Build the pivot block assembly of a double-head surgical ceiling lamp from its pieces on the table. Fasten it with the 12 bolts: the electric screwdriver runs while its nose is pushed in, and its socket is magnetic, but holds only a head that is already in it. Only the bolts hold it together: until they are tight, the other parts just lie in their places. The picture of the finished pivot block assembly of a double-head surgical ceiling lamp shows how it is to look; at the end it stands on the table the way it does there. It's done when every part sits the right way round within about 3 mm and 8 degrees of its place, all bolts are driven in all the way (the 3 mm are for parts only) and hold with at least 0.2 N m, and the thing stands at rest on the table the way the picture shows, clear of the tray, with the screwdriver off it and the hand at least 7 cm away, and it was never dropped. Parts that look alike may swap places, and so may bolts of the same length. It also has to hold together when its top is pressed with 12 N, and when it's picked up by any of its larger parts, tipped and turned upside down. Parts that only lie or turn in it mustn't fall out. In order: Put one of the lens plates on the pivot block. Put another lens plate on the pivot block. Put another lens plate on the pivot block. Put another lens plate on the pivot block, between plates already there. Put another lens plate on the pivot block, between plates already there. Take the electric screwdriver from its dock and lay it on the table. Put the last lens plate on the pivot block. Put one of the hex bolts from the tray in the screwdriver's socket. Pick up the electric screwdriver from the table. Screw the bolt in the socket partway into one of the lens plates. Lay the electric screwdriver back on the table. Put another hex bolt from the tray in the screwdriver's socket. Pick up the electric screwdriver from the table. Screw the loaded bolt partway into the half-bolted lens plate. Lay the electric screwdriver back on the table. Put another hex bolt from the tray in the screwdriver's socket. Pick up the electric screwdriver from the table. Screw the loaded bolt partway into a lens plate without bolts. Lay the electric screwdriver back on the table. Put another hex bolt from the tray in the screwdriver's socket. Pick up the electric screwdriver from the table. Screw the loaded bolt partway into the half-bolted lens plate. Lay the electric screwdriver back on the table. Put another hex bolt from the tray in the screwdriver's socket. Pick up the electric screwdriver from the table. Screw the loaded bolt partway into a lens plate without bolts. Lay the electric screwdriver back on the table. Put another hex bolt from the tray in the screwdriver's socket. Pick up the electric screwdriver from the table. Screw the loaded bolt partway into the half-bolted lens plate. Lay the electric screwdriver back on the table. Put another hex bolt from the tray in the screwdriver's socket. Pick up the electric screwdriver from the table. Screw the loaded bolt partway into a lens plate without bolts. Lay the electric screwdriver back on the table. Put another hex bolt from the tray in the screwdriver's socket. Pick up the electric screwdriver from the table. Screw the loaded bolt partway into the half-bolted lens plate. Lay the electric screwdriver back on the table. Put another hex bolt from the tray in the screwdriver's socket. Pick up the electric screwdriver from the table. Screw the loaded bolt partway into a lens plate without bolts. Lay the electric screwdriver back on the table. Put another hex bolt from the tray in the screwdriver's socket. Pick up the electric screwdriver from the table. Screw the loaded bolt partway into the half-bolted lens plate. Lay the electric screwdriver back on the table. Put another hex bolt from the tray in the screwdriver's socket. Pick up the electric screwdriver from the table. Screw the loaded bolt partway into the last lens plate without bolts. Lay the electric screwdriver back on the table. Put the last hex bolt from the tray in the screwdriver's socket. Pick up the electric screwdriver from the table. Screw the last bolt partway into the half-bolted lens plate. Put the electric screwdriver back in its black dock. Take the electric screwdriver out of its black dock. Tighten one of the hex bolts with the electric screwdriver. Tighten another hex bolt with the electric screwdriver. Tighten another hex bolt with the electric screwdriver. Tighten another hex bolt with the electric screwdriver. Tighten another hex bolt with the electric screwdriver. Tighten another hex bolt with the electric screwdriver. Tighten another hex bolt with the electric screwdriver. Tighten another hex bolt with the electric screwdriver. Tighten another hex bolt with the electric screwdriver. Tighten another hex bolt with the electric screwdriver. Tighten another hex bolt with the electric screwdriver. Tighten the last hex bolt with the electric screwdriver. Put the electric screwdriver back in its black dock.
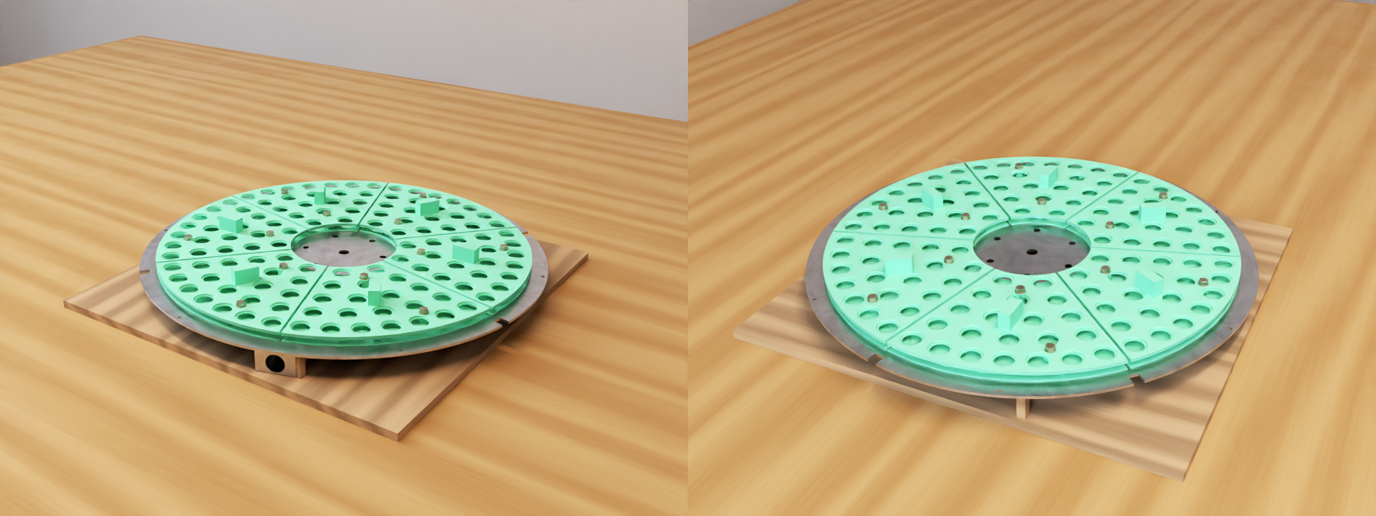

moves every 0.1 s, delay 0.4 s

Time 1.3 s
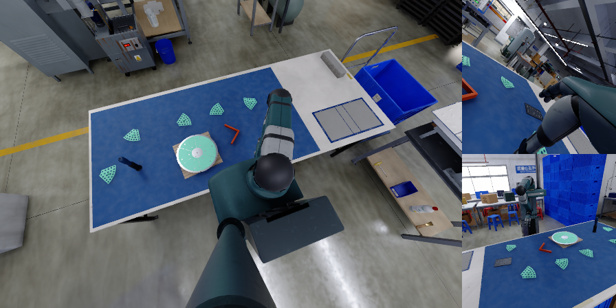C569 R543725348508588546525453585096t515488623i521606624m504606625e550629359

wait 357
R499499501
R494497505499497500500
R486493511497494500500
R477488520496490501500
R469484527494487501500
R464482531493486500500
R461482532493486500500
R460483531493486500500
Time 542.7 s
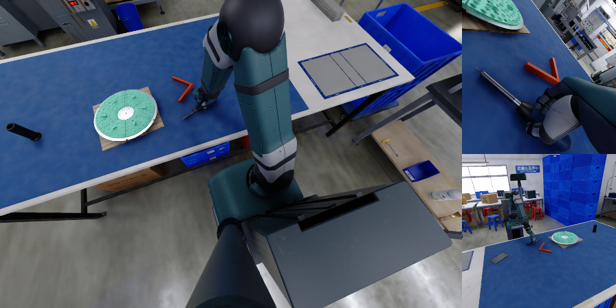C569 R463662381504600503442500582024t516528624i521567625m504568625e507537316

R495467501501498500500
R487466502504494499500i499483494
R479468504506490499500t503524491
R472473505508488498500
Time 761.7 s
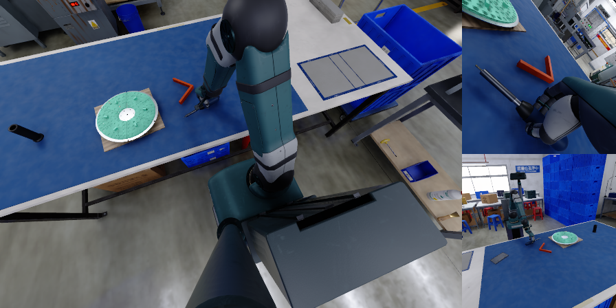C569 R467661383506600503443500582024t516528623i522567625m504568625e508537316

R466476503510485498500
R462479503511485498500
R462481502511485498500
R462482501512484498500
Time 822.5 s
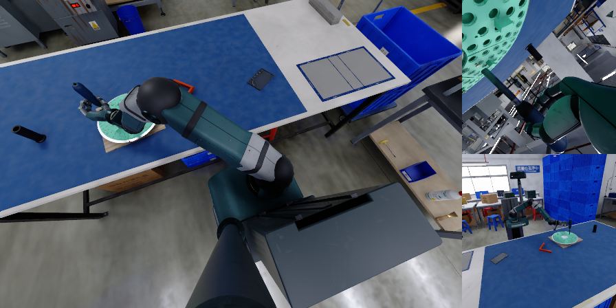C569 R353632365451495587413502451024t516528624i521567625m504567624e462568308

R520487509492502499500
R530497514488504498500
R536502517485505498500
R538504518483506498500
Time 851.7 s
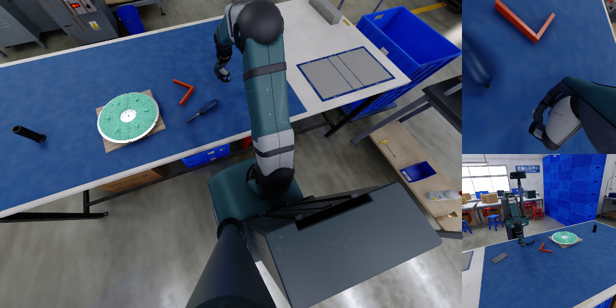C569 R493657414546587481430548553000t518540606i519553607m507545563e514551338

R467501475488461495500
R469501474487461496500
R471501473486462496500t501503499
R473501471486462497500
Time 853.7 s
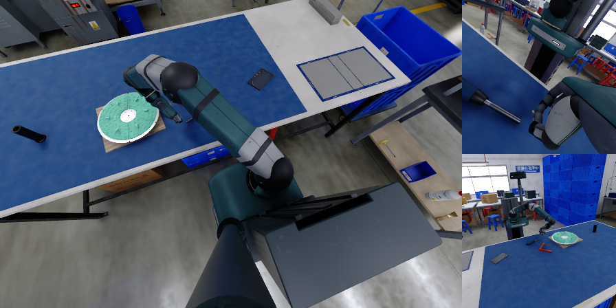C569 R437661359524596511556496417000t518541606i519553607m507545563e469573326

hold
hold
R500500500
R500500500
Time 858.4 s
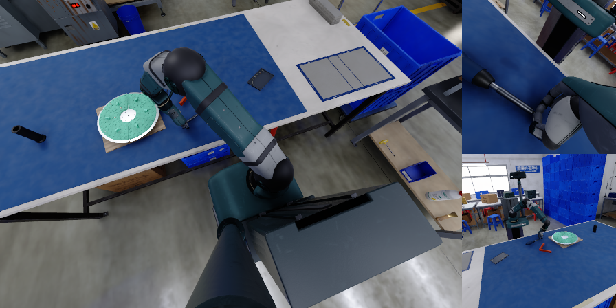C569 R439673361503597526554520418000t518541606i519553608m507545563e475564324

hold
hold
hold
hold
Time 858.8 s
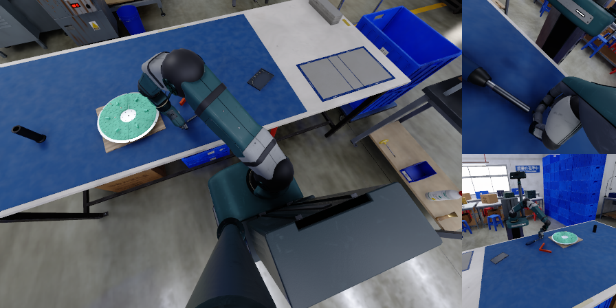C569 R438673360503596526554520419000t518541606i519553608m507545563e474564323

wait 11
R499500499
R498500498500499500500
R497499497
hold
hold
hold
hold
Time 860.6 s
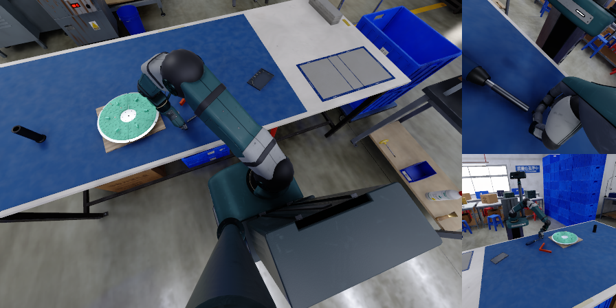C569 R438673360503597526555520419000t518541606i519553608m507545563e474564323

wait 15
R500492500
R500482501
R500470500503504500500
R500463499507510500500
R499470497513521501500
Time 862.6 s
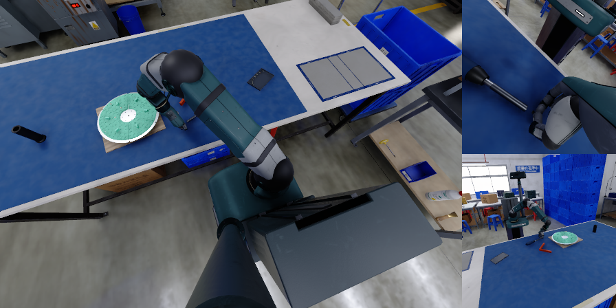C569 R438672360503597526555520419000t518541606i519553608m507545563e473564323

R498485495518531502500i501494496
R497495495520538504500
R497499495519541506500
R498500497517542508500
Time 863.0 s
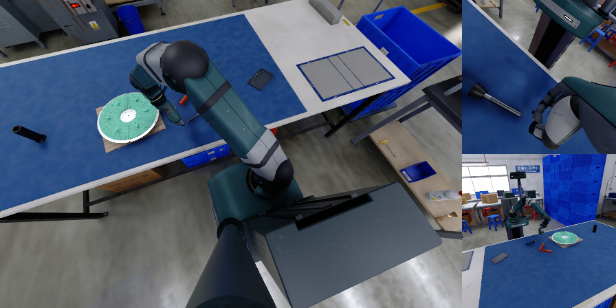C569 R437659360505594532546526415000t518541606i519553608m507545563e477557320

R498500498515542509500
R498499499513543511500
R498499499511544512500
R498499499509545514500
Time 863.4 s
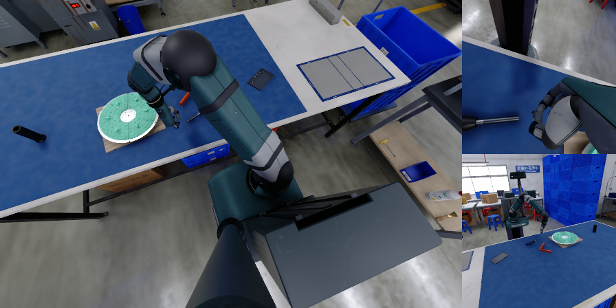C569 R437657358524584550495552415000t518541606i519553608m507545563e481550314

R499499498507545515500
R499498498505546517500
R500498499503545518500
R500498499501545520500
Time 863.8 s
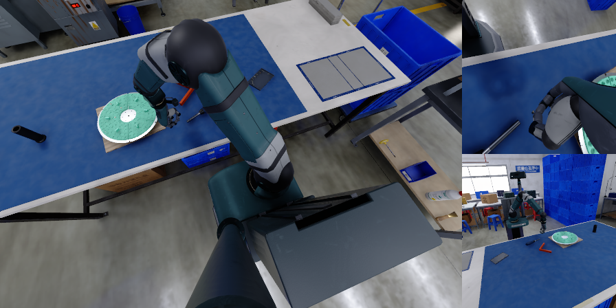C569 R436657357541580543441560446000t518541606i519553608m507545563e486545311

R501498498499544522500
R502498498497543523500
R502499499495542524500
R503500499494541526500
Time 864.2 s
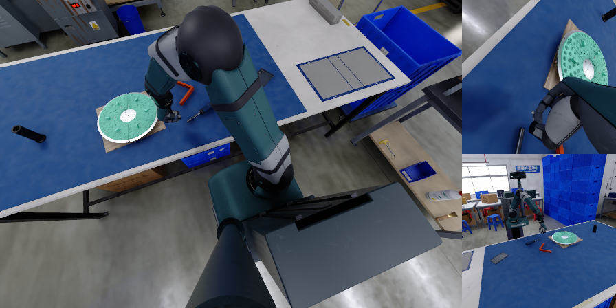C569 R436657356542589520409542501000t518541606i519553608m507545563e492539308

R504501498493538527500
R504506498493532524500
R503514499494524520500
R502523500495516513500
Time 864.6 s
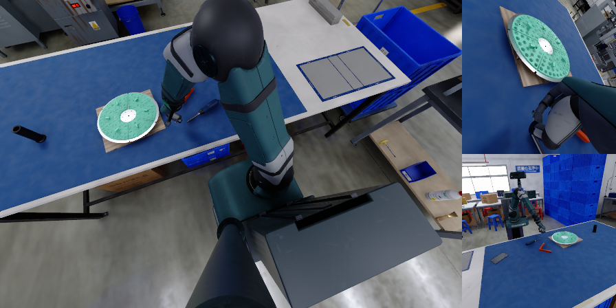C569 R436656355514599497419514557000t518541606i519553608m507545563e498535305

R501528500497508507500
R500525499499503503500
R500519500
R501510500
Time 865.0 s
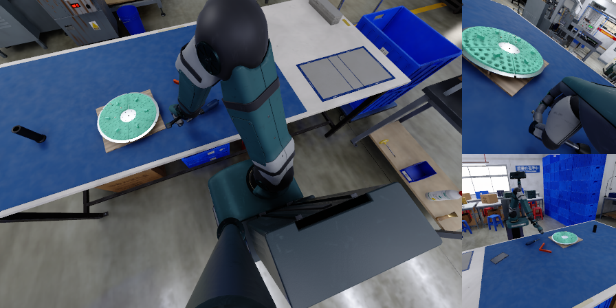C569 R436660354479597489448498585000t519541606i519553607m507545563e500535305

hold
hold
R500500500
hold
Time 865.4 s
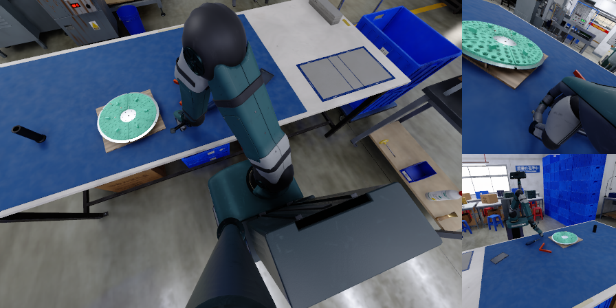C569 R436670353475596489452498588000t519541606i519553607m507545563e493540311

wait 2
R502502501
R505506503500501500500
R506509504i501494497
R503509503500501500500
R501507502
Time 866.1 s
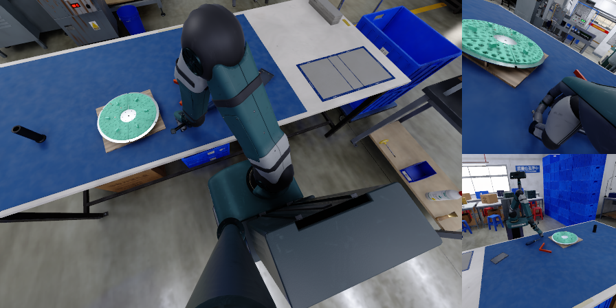C569 R436670353475596489452497588000t519541606i519553607m507545563e493541312

Rt500507495
hold
hold
hold
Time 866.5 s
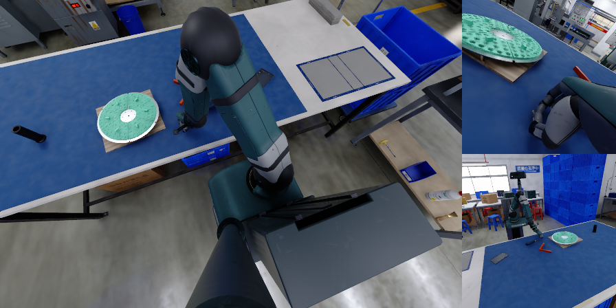C569 R437673354475596489453498588000t519541606i519553608m507545563e491542314

R500500500
hold
Rt500506496i501495497
Rt500502499i500498499
Rt500499500i500501500
Rt500497500i500503500
Rt500494501i499505500
Rt500494500i499506500m500499505
Rt499496500m500498507
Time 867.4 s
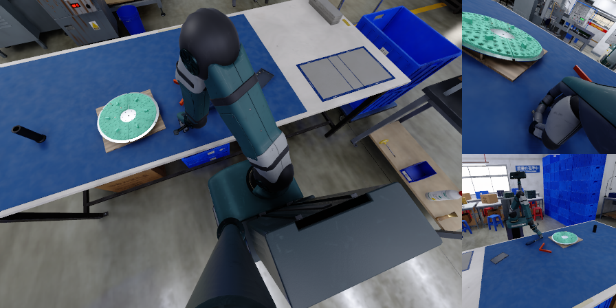C569 R437674355475596489453498588000t519541606i519553608m507545563e491543314

Rm500498508
Rm500500506
R500499500m500500502
R500498500m500500502
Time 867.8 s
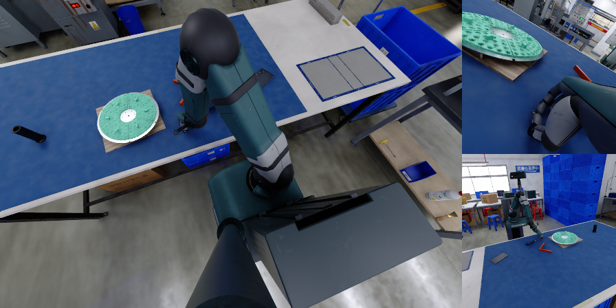C569 R437674355475596489453498588000t519536607i518557608m507545563e491543314

R501496500m499500502
R501494500
R503489500500501500500
R506484501m500501501
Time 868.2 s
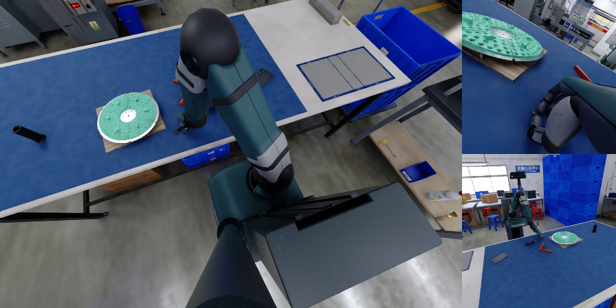C569 R437674355475596489453498588002t518534607i518560608m507543572e491543314

R509484501500502500500
R511489501
R508495501
R503498501500501500500
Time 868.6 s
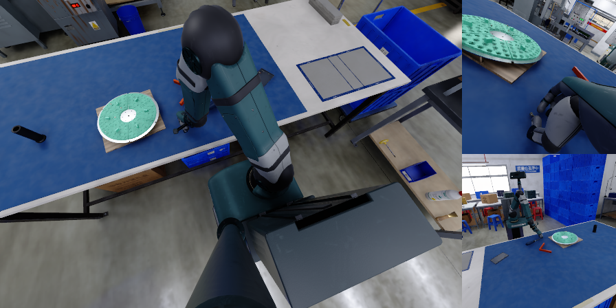C569 R438671354475596489454498589002t518534607i518560608m506543573e493541313

hold
hold
hold
hold
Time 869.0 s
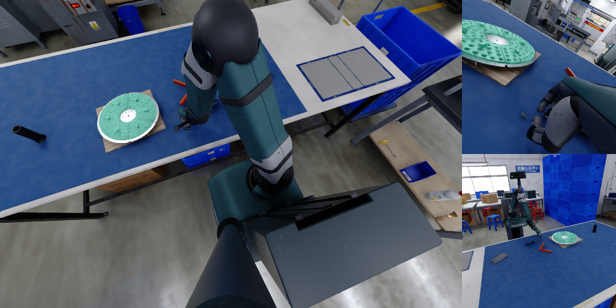C569 R441666355474596490455497590003t518534607i518560608m506543574e497537310

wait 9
R500500500500498499500
R499500500501496497500
R497500500502494496500
R497500500502494496500
R498500501502496497500
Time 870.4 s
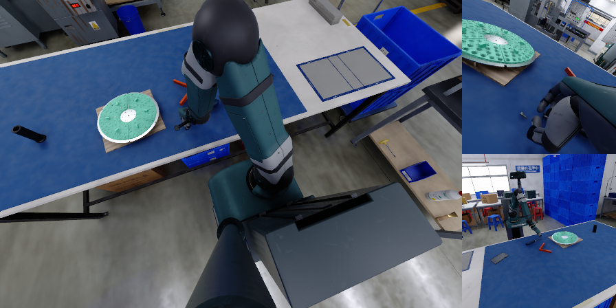C569 R442666355474596490456498590003t518534607i518560608m506543574e498537310

hold
hold
R500500499500500500500
hold
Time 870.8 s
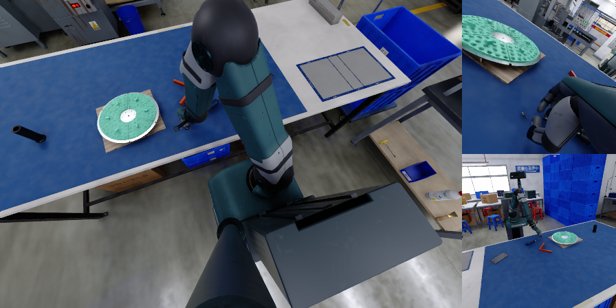C569 R441666355480598491449498586003t518534607i518560608m506543574e497537310

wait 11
R498502500500499500500
R494509498500498500500
R491515497500498500500
R492516498
R495514499500499500500
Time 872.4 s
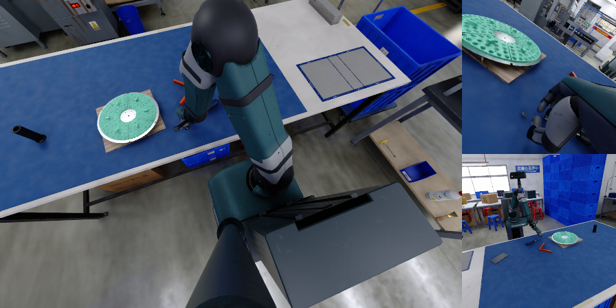C569 R441666355481598491448498585003t518534607i518560608m506543574e497537310

R499511499
R500507500
R500503500
hold
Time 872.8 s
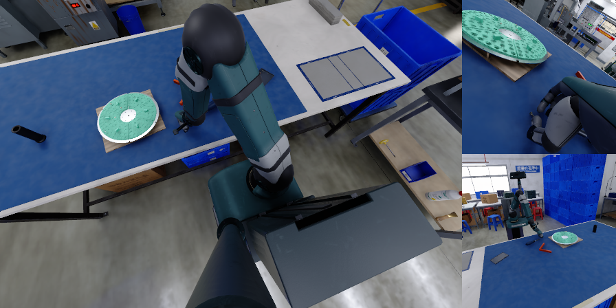C569 R438672354481598491446498584003t518534607i518560608m506544574e493541312

hold
Rt500499501
hold
hold
hold
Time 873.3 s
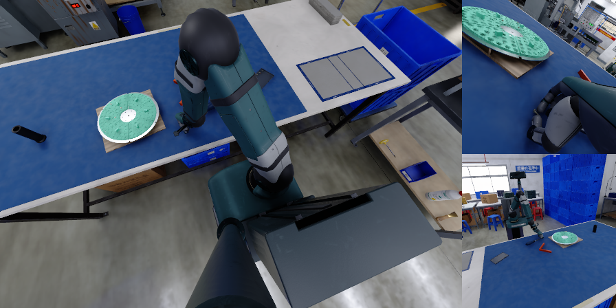C569 R437674354482598490446498584002t518534606i518560608m506544574e491543314

hold
Rt500502500i500498499m500500499
Rt501504499i501496498m500500497
hold
Rt500503499m500500497
Ri500498500m500500497
Rt500501500m500500497
Rt500501500m500500497
Rm500500497
Rt500502500i500498500m500500497
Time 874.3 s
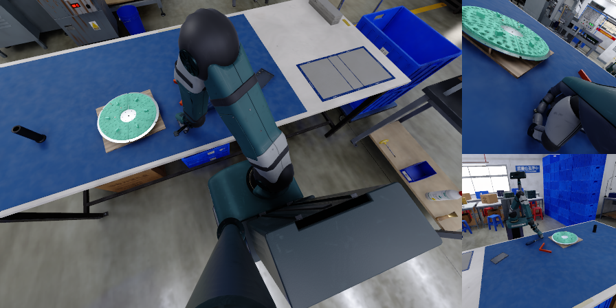C569 R437675354482598490446498584000t518538604i519556606m506543570e491543314

Rm500500497
hold
Rt500502500i500498500m500501498
hold
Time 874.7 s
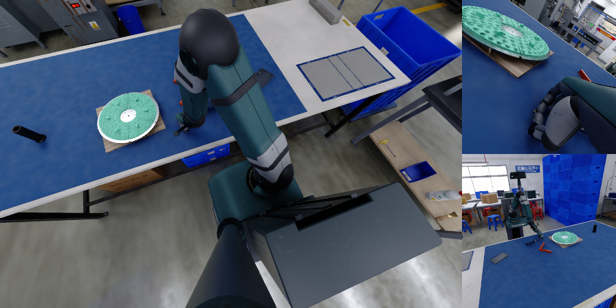C569 R437675354482598491446498584000t518539604i519555606m506544567e491543314

hold
Rt500503499m500501499
Ri501497499
hold
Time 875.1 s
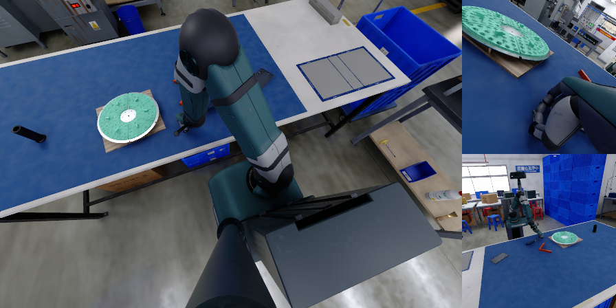C569 R437675354482598491446498584000t518540605i519554607m506544564e491543314

hold
hold
R500500500
R500497500
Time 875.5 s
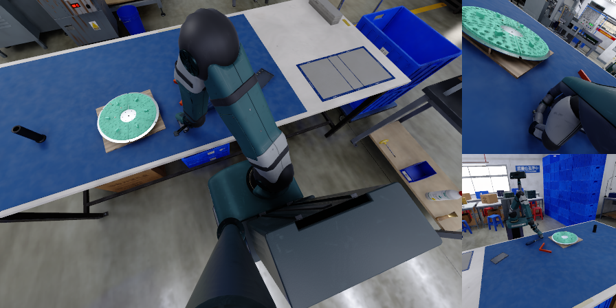C569 R437674354482598491446498584000t518540605i519553607m506545563e491543314

R500494500
R500492500
R500494500
hold
hold
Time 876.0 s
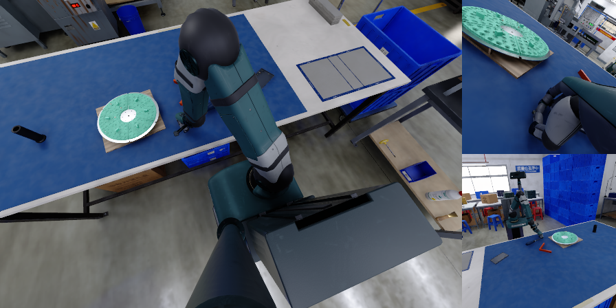C569 R438674354482598490446498584000t518540605i520553607m506545563e491543314

hold
hold
hold
hold
